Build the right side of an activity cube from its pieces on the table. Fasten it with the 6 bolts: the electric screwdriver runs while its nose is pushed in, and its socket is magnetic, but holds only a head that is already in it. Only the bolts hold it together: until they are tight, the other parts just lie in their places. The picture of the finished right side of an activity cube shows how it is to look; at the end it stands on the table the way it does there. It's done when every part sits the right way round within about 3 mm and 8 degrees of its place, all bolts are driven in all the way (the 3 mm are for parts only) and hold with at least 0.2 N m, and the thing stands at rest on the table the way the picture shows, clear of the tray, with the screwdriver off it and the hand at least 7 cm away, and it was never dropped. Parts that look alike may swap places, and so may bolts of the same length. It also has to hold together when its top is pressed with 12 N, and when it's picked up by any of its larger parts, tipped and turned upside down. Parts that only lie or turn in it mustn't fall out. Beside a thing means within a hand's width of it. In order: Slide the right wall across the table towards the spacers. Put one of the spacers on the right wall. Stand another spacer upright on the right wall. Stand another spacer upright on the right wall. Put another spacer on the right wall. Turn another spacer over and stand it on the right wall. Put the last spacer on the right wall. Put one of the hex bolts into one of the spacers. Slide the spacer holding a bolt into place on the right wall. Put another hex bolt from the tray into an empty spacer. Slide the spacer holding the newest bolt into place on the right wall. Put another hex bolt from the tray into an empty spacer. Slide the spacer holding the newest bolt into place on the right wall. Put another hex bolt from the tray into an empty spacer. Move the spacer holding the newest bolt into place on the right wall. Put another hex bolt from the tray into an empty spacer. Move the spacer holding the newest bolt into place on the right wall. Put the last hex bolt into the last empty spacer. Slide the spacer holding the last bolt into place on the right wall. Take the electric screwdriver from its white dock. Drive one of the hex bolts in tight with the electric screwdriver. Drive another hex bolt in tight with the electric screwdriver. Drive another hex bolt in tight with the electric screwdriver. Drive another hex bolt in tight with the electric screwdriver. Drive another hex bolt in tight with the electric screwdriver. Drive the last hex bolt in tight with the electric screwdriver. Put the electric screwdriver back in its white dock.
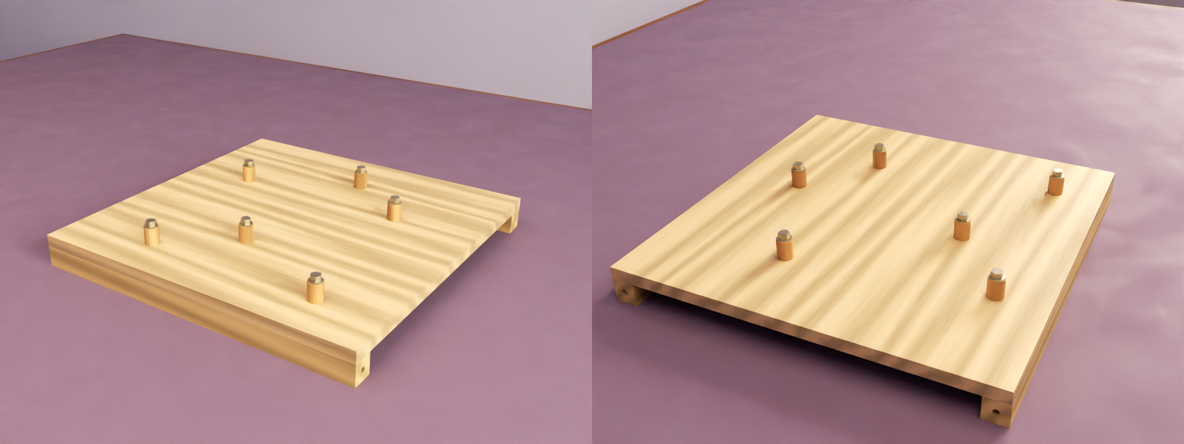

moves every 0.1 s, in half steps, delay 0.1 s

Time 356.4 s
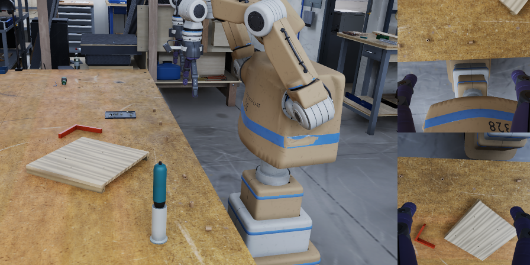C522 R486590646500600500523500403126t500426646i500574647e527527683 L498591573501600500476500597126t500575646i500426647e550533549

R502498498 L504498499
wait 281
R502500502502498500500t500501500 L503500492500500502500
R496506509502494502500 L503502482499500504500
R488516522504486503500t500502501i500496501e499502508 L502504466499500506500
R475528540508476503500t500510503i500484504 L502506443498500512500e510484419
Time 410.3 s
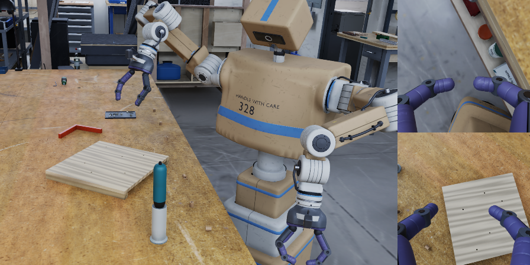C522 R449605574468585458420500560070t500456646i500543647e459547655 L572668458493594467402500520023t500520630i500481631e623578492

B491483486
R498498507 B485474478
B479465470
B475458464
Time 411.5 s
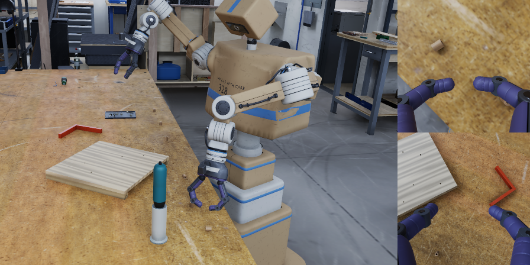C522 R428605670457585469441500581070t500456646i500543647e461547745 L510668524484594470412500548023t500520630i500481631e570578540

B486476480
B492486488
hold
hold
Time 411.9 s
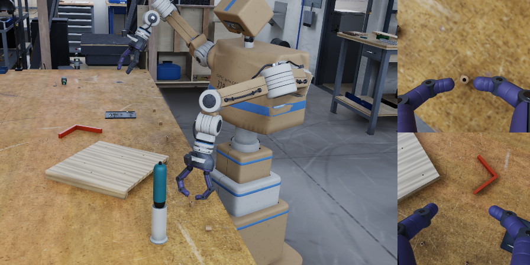C522 R427605683456585471445500583070t500456646i500543647e464547756 L504668533483594471414500552023t500520630i500481631e564578548

hold
hold
hold
hold
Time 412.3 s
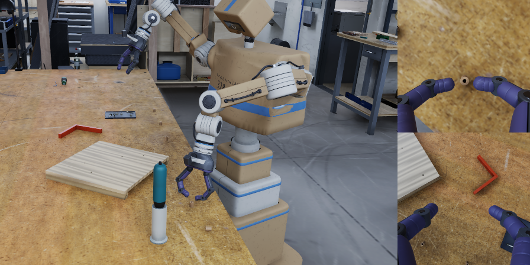C522 R427605683456585471445500583070t500456646i500543647e464547756 L504668533483594471414500552023t500520630i500481631e564578548

hold
hold
hold
hold
hold
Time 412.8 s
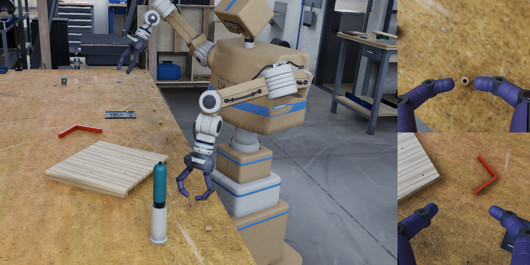C522 R427605683456585471445500583070t500456646i500543647e464547756 L504668533483594471414500551023t500520630i500481631e564578548

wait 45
L502498501499500502500
L502498504494500503500
L507498508487500506500
L508496514479500513500
L511496518471500518500
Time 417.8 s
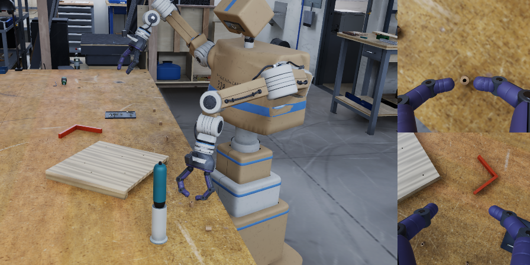C522 R427605683456585471445500583070t500456646i500543647e464547756 L505668534480592465414500551023t500520630i500481631e565578547

L513498521465500521500
L513498521461500523500
L513498521464500523500
L510496519470500520500
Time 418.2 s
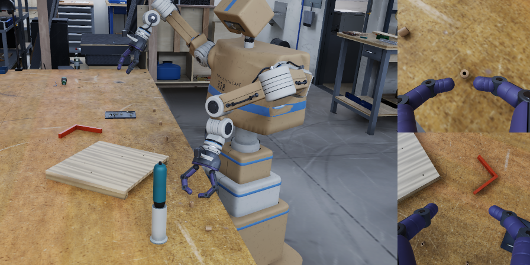C522 R427605683456585471445500583070t500456646i500543647e464547756 L507668537466576444414500551023t500520630i500481631e559581549

L506498513480500511500
L504498509487500506500
hold
hold
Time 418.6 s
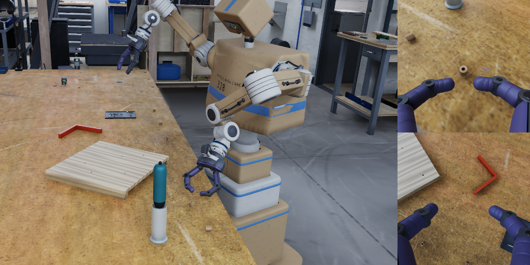C522 R427605683456585471445500583070t500456646i500543647e464547756 L508668540460565435414499552023t500520630i500481631e552584553

L503498499
hold
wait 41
L501500498
L499502495
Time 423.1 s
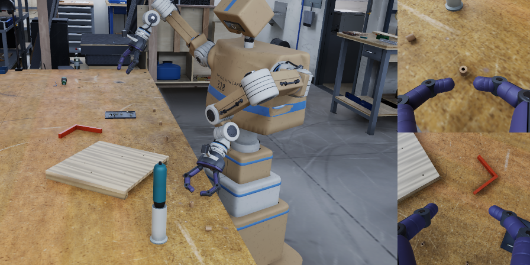C522 R427605683456585471445500583070t500456646i500543647e464547756 L508668539461565435414500551023t500520630i500481631e552584553

L497508489
L491516483
L490520478499500502500
L488520477e521524484
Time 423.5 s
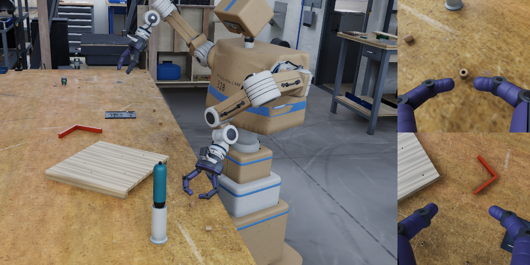C522 R427605683456585471445500583070t500456646i500543647e464547756 L506671536461565435414500551023t500520630i500481631e554586552

L490518481e523526484
L495512485e521522487
L498506492
hold
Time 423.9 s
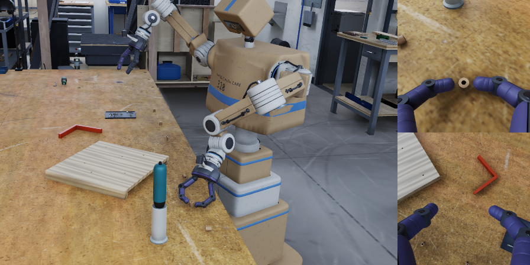C522 R427605683456585471445500583070t500456646i500543647e464548756 L504675532461564434414500551023t500520630i500481631e557591549

hold
hold
Lt500498499i500502499
Lt500496498i500505498
Li500505498
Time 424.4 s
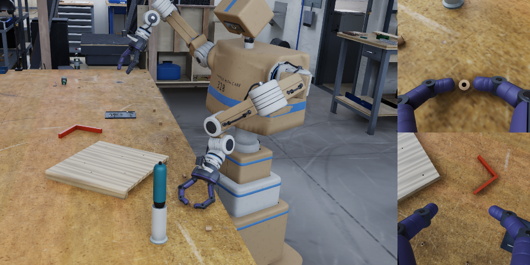C522 R427605683456585471445500583070t500456646i500543647e464548756 L504675532460564435414500551019t500518629i500483630e558590549

hold
Lt500498500i500503499
hold
Lt500498500i500502500
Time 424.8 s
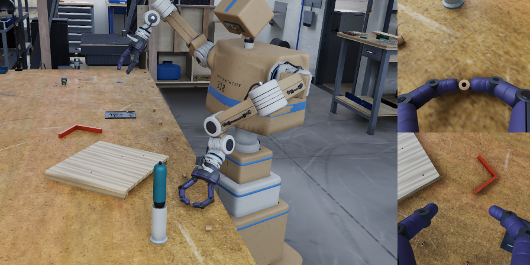C522 R427605683456585471445500583070t500456646i500543647e464548756 L504675532460564435414500551012t500515629i500487628e558590549

Lt500498500i500502500
Li500502500
Lt500498500i500503500
Lt500498499
Lt500497499i500503499
Li500504499
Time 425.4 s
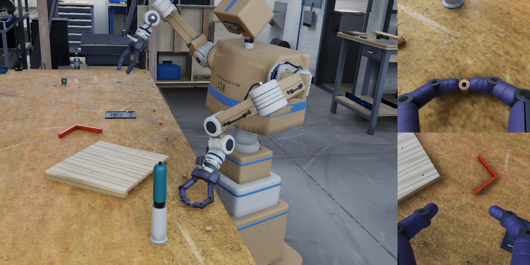C522 R427605683456585471445500583070t500456646i500543647e464548756 L504675532460564435414500551009t500514629i500488629e558590549

hold
hold
Lt500497499i500504498
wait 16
Lt500497499
hold
hold
hold
hold
hold
hold
hold
hold
L502492501i500505498
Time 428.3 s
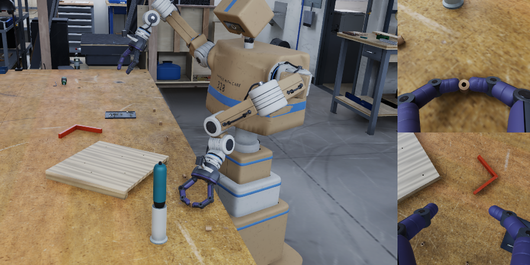C522 R427605683456585471445500583070t500456646i500543647e464548756 L504675532460564435414500551008t500513629i500488629e558590549

L500484500
L492464507500502500500
L480442514501506498500
L459438527501510498500
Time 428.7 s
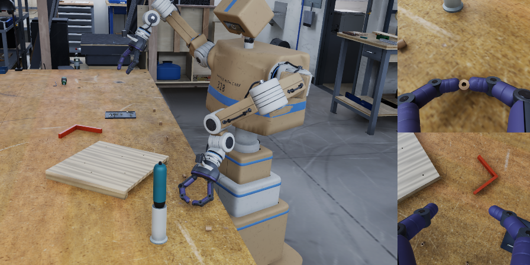C522 R427605683456585471445500583070t500456646i500543647e464548756 L502670533460565435415500552008t500513630i500488630e558586549

L436446539501516498500
L422466547501520498500
L415478555501522498500
L414488556500522500500
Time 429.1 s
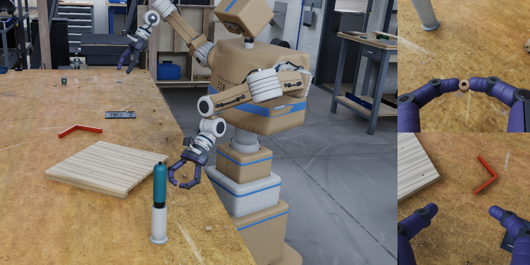C522 R427605683456585471445500583070t500456646i500543647e464548756 L488661541453566441422500562008t500513630i500488630e551582554

L412494555502522501500
L413496554502524501500
L412498555501524503500
L412498555501524503500
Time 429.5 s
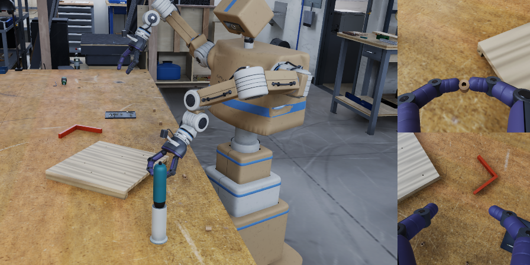C522 R427605683456585471445500583070t500456646i500543647e464548756 L469660553445566450433500574008t500513630i500488630e542583561

L412496555499524502500
L416494553498522503500
L421496549500522504500
L438496538501518503500
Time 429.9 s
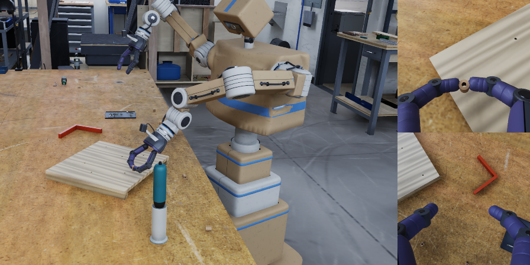C522 R427605683456585471445500583070t500456646i500543647e464548756 L450660564437565458445500584008t500513630i500488630e534586570

L461496523499512502500
L482496511
L495498504501502503500
L503498499
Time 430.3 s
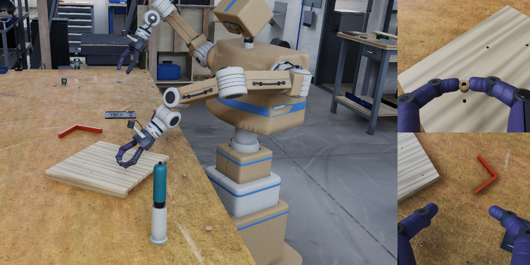C522 R427605683456585471445500583070t500456646i500543647e464548756 L442659569434565463451500587008t500513630i500488630e532587573

hold
hold
hold
hold
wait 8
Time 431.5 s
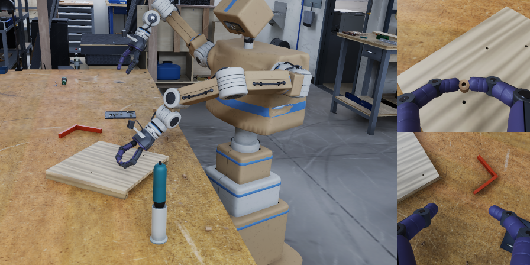C522 R427605683456585471445500583070t500456646i500543647e464548756 L442660569433565463451500587008t500513630i500488630e532587573

hold
hold
hold
hold
hold
hold
hold
hold
hold
hold
Li500505497
hold
hold
hold
hold
hold
Li500504498
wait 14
L503502502
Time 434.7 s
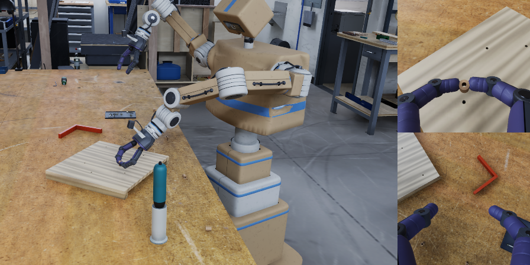C522 R427605683456585471445500583070t500456646i500543647e464548756 L442660569433565463451500587008t500513630i500488629e532587573

L505506503
L505516503
L504522500
L504522500
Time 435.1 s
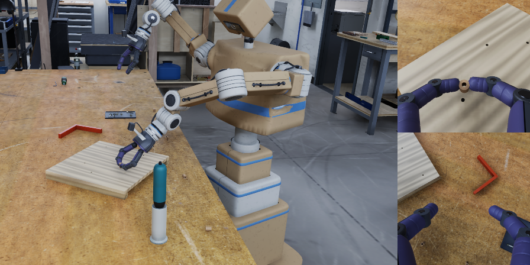C522 R427605683456585471445500583070t500456646i500543647e464548756 L442663569433565463451500587008t500513630i500488629e532589573

L504518500
L504512500
L503506499t500498499i500503498
Lt500499500i500501500
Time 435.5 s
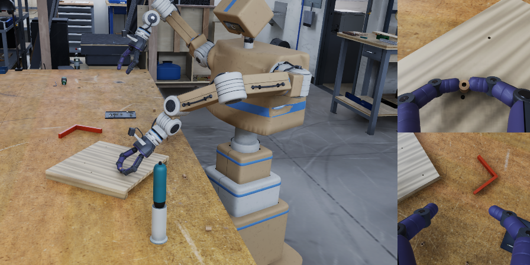C522 R427605683456585471445500583070t500456646i500543647e464548756 L442667569433565463451500587008t500513630i500488629e532591573

Lt500501500i500499500
L503498499t500503500i500497500
Lt500505500i500495500
Lt500506500i500494500
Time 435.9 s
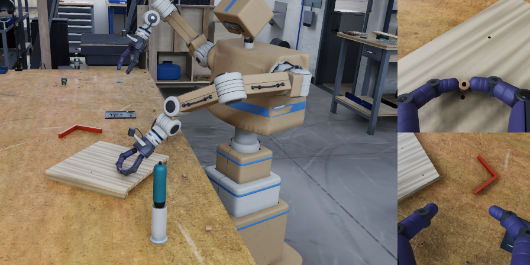C522 R427605683456585471445500583070t500456646i500543647e464548756 L442667569433565463451500587014t500516630i500485629e532591573

Lt500504500
Li500497501
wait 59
L502494501
L503486502
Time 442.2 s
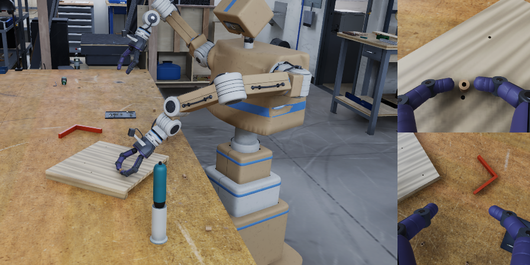C522 R427605683456585471445500583070t500456646i500543647e464548756 L442667569433565463451500587023t500521630i500481630e532591573

L504476500502500501500
L510464499504496500500
L519458499513492498500
L535472500525484494500
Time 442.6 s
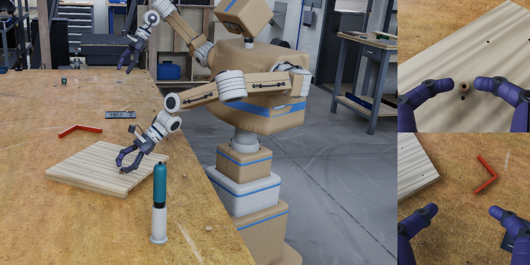C522 R427605683456585471445500583070t500456646i500543647e464548756 L443662569434565464450497587023t500521630i500481630e533587571

L550488501536474491500
L562498501542466487500
L569498501546458485500e517488482
Re498498496 L572498500545454482500
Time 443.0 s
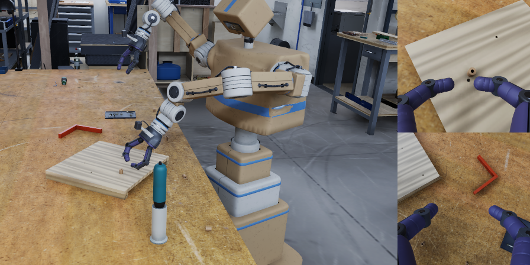C522 R427605683456585471445500583070t500456646i500543647e463547756 L454660570445578470434481572023t500521630i500481630e538584566

L573498501544452480500
L577502503543450479500
L573494501538448478500e508486493
L574498504536448474500e504474500
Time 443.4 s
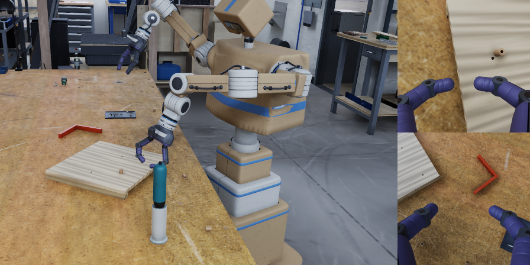C522 R427605683456585471445500583070t500456646i500543647e464547756 L469660570464592481411473537023t500520630i500481630e541583562

L572498503534448473500e504466505
L573500501531446471500e503468506
L573498501525448473500e503468506
L571496502519456476500e508470502
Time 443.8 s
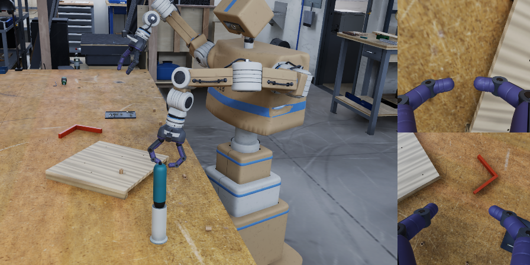C522 R427605683456585471445500583070t500456646i500543647e464547756 L484660571487599493401486497023t500520630i500481630e543576562

L571502502514466480500e514478496
L560512500508480486500
L547524499504492493500e514502485
L531538499
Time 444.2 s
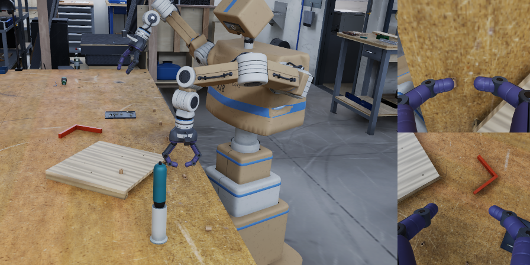C522 R427605683456585471445500583070t500456646i500543647e464547756 L496662571499600500403499476023t500520630i500481630e547573559

L513542501
L506536501
L502520501500500500500
L502508501
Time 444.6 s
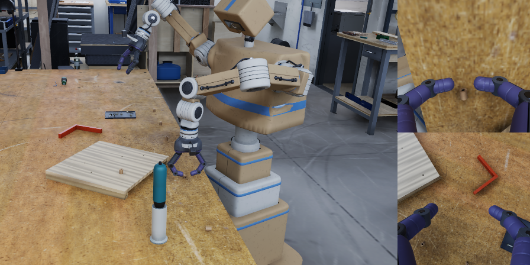C522 R427605683456585471445500583070t500456646i500543647e463547756 L499670571500600500403500475023t500520630i500481630e547577559

hold
hold
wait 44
L502498508500498500500
L502498517500494500500
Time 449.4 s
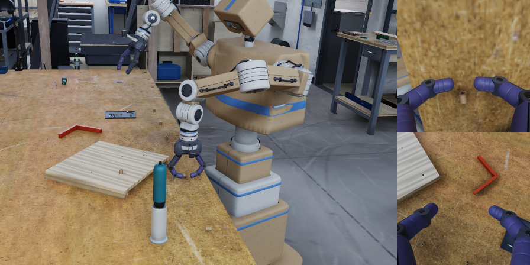C522 R427605683456585471445500583070t500456646i500543647e463547756 L499670572500600500403500475023t500520630i500481630e546577559

L498500531500492500500
L496502542500488500500
L496512539500490500500
L498522527500492500500
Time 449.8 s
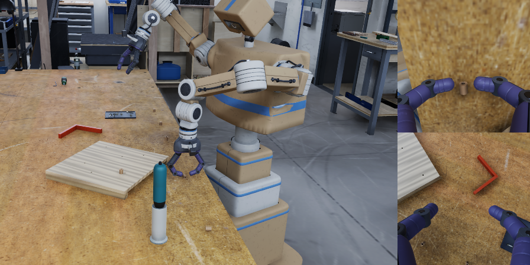C522 R427605683456585471445500583070t500456646i500543647e463547756 L498671578500600500405500469023t500520630i500481630e543579561

L499522513
L501516503
L503508499
hold
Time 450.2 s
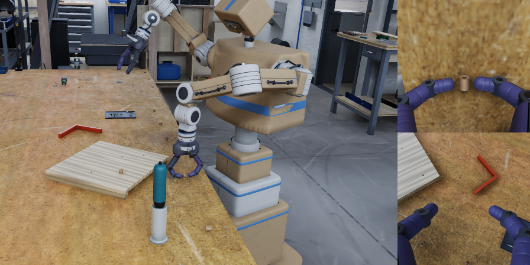C522 R427605683456585471445500583070t500456646i500543647e463547756 L497676581500600500406500466023t500520630i500481630e542582562

hold
L502498501
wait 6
L503500499
hold
hold
L503502499
hold
L503500499t500500501
Lt500495501i500504501
Lt500499500i500500501
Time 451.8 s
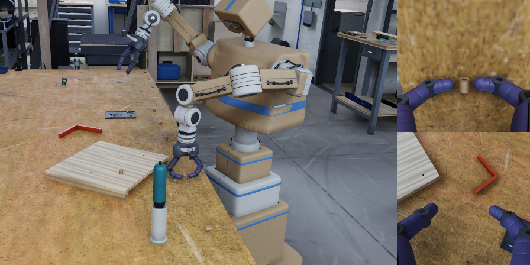C522 R427605683456585471445500583070t500456646i500543647e463547756 L497676581500600500406500467023t500520630i500480630e542582562

L504500500t500497499i500503499
Lt500497499i500505498
Lt500497499i500504498
Li500503499
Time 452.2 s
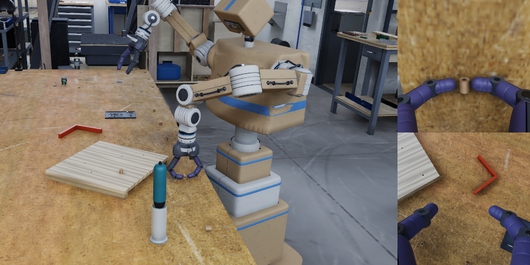C522 R427605683456585471445500583070t500456646i500543647e463547756 L497676581500600500406500467014t500516629i500485629e542582562

Lt500498500i500502500
Lt500498500i500502500
Lt500498500i500502500
L503500499t500498500i500503500
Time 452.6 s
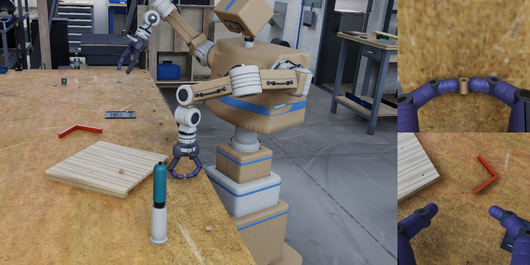C522 R427605683456585471445500583070t500456646i500543647e463547756 L497676581500600500406500467010t500514629i500487629e542582562

Li500503499
Lt500498500
L503502499i500503499
hold
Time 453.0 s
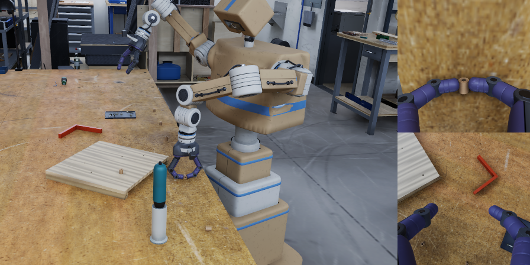C522 R427605683456585471445500583070t500456646i500543647e463547756 L497676581500600500406500467009t500513629i500487629e542582562

L504500500t500498500
hold
hold
Li500504499
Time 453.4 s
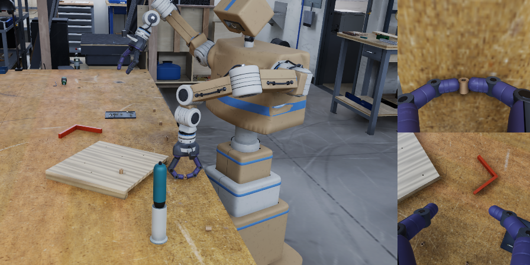C522 R427605683456585471445500583070t500456646i500543647e463547756 L497676581500600500406500467009t500513629i500488629e542582562

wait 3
Le505558487
hold
Lt500497499
hold
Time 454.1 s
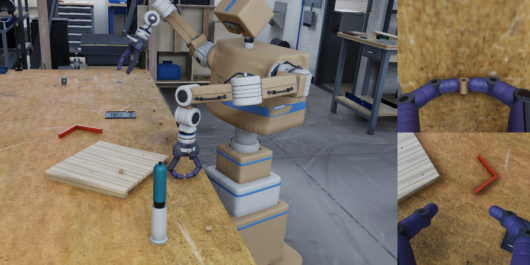C522 R427605683456585471445500583070t500456646i500543647e464548756 L497676581500600501406500467008t500513629i500488629e543589560

hold
L503500499500508500500t500498500i500503499
L503500499500524500500i500502499e494490506
Re496498495 L503500499500546500500t500499500
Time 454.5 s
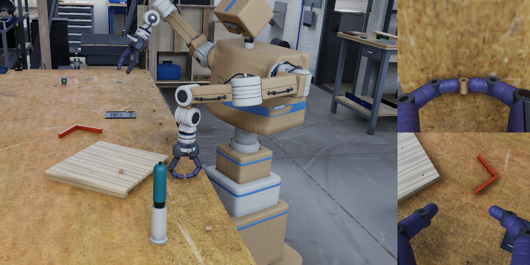C522 R427605683456585471445500583070t500456646i500543647e464547756 L497676581500600500405500470008t500512629i500488629e543588560

L504502500500572500500
L504500500501588498500i500502500
L504498500501594498500i500501500e493480508
L503500499500592500500
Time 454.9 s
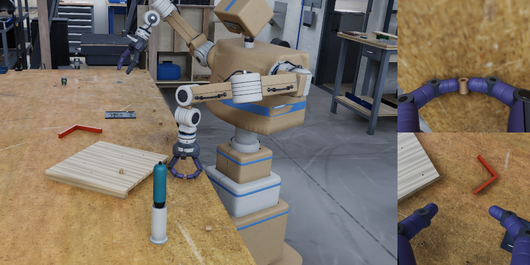C522 R427605683456585471445500583070t500456646i500543647e463547756 L497676581501600501402500522009t500513629i500487630e542585561

L503500499500588500500
L503496499500572500500t500500501
L503492502502548501500
L502488501499526506500
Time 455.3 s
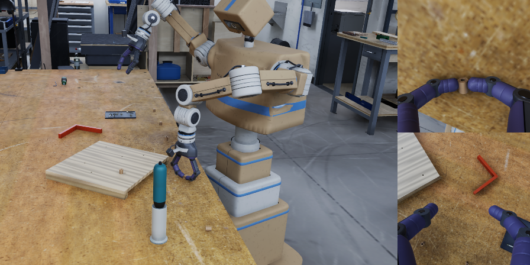C522 R427605683456585471445500583070t500456646i500543647e463547756 L497676581501600500429500571010t500513630i500487630e542582562

L503486499494514510500
L503488499489510519500
L503494499485512530500
L503496499481514537500
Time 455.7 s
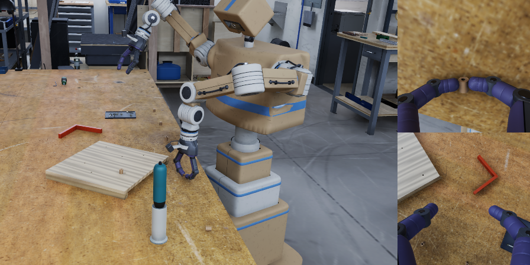C522 R427605683456585471445500583070t500456646i500543647e463547756 L497674581490599495438498579010t500513630i500487630e546580559

L503498499477516540500
L502498501474516540500
L503498502473514538500i500501500e498510499
Re500502496 L503496499475514534500
